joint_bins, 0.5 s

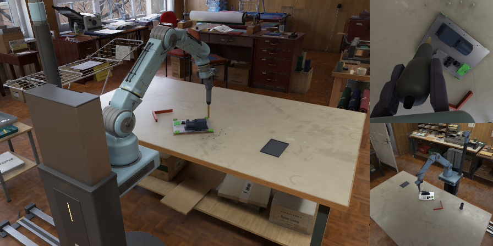R joints 8 41 6 77 -43 76 -100, 651 -96 1008, -3 -25 -97, -100 9 1, 34. Torso joints 518. Base. Camera -697 -812 1543, 75 49 -44, 53 -85 -2

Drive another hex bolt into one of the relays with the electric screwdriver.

101 121 131 147 129 123 163 70 128 128 128 128
